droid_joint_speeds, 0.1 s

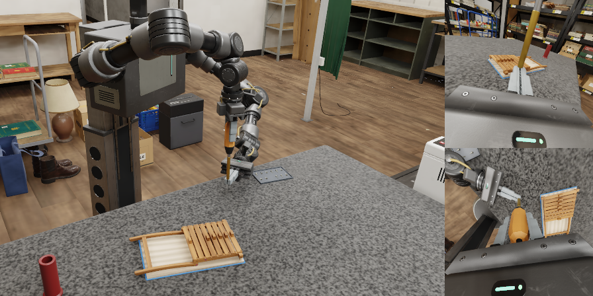R joints 118 11 -110 106 -69 21 -44, 488 -86 277, 2 -1 -100, 73 -68 2, 31. L joints 51 24 -101 88 17 18 -126, 489 -80 104, 17 -99 0, -99 -17 0, 2. Torso joints 734. Base. Camera 1045 -1163 829, -43 79 -44, 87 50 5

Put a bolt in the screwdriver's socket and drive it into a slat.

[0.00, 0.00, 0.00, 0.00, 0.00, 0.00, 0.00, 1.00, 0.01, 0.01, -0.01, 0.01, -0.02, 0.00, 0.00, 0.97, 0.000, 0.000, 0.000, 0.00]
